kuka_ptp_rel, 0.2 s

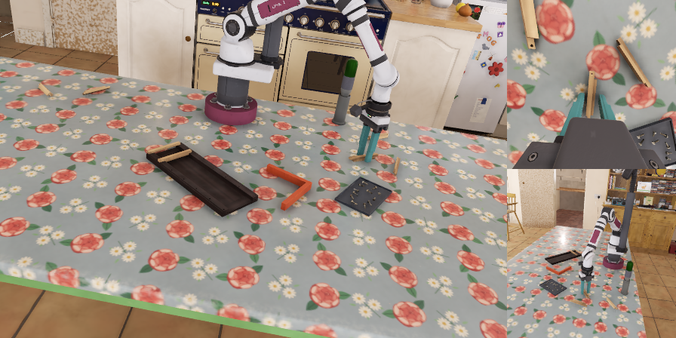R joints -70 52 89 -12 47 -65, 158 429 15, 0 0 -100, 85 53 0, 27. Camera 1395 191 644, -86 -6 -51, -13 98 12

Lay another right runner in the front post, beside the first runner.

PTP_REL {A1 0.01, A2 0.42, A3 -0.22, A4 0.08, A5 -0.16, A6 0.04}
GRIP(30.0)
